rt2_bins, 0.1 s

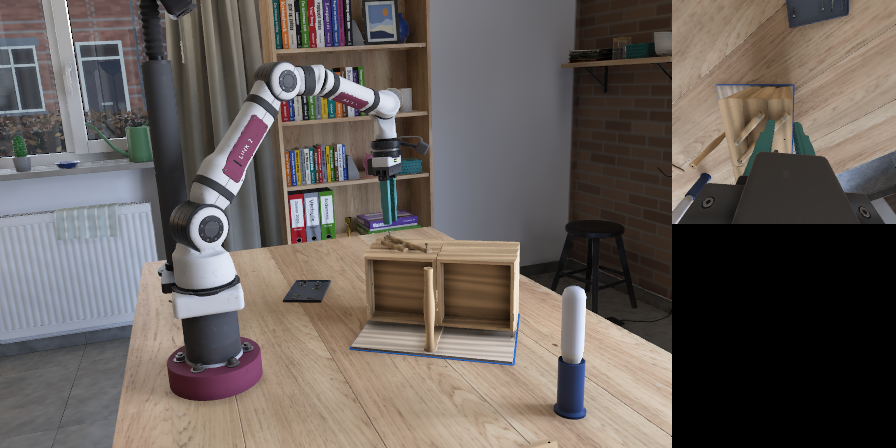R 418 186 218, 0 -5 -100, 63 77 -4, 26. Camera -18 -1036 523, 24 94 -23, 96 -26 -6

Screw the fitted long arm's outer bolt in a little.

0 128 128 126 130 128 136 172
